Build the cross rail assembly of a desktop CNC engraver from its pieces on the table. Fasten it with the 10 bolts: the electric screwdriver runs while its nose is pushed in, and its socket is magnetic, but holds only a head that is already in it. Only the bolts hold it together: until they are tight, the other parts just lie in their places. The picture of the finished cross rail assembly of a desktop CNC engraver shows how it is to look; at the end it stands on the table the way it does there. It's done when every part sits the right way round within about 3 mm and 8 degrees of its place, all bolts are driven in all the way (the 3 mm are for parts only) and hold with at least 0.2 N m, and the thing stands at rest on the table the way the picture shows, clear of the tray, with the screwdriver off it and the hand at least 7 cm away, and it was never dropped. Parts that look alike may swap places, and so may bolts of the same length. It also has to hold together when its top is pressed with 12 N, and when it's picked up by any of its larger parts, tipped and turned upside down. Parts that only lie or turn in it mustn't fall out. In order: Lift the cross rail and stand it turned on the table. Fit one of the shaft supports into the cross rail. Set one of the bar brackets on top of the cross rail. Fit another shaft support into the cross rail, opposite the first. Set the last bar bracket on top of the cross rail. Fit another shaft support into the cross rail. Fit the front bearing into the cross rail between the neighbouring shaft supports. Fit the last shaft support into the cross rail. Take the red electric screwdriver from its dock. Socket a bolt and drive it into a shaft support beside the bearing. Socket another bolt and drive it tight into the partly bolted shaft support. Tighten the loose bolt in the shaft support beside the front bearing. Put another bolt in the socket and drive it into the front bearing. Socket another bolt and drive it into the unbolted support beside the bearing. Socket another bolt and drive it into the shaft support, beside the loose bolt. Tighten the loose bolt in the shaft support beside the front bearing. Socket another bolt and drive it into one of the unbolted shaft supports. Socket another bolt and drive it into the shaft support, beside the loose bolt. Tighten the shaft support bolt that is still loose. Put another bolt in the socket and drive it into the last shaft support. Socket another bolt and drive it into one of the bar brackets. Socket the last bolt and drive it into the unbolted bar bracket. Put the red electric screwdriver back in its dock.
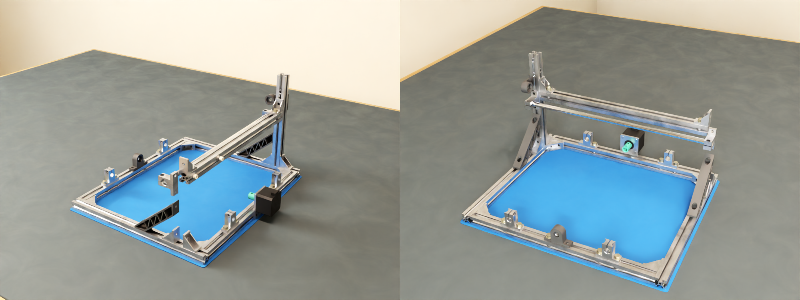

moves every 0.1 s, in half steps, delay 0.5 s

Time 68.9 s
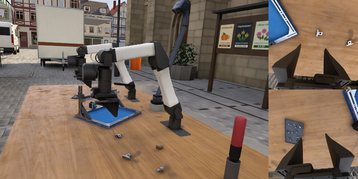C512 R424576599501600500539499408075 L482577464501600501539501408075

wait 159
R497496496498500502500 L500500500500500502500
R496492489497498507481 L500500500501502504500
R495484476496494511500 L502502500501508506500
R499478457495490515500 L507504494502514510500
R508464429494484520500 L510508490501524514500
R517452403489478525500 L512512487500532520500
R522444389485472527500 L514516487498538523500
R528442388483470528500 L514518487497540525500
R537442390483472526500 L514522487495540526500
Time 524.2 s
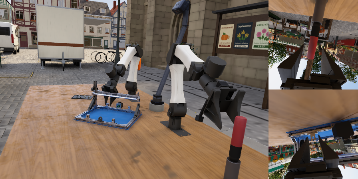C512 R465592558478566428593493465032 L579559395519542411598501521060

R480490514502520487500
R474490513501528485500
R470490514502532481500
R466492515502536479500
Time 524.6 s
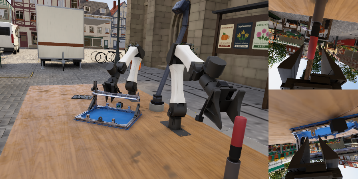C512 R465588562477566428593492463032 L579559395519542411598501521060

R463494518503538477500
R463494520503540477500
R463494520503540477500
R463494520502540479500
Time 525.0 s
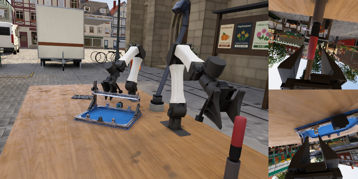C512 R462587565473568432587486452032 L579559395519542411598501521060

R463496520502540479500
R461496520504542481500
R459494520504542481500
R457494521505542483500
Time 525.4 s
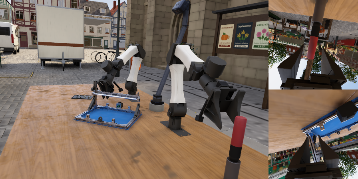C512 R458586567469572438575478437032 L579559395519542411598501521060

R456494523505542483500
R456496523507542482500
R456496523507542482500
R458496525507544484500
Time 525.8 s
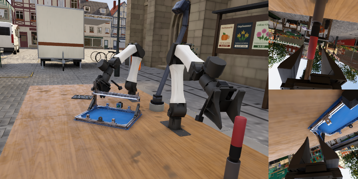C512 R452586571465577447555471422032 L579559395519542411598501521060

R458496527505544485500
R458498527505544487500
R457498527505542487500
R455498528505542487500
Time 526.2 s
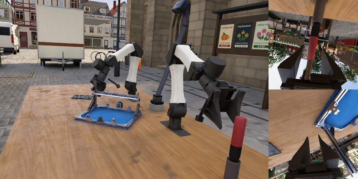C512 R444585575462583459529469410032 L579559395519542411598501521060

R453496530505544487500
R454498534505544487500
R454500536506544489500
R457502537506544489500
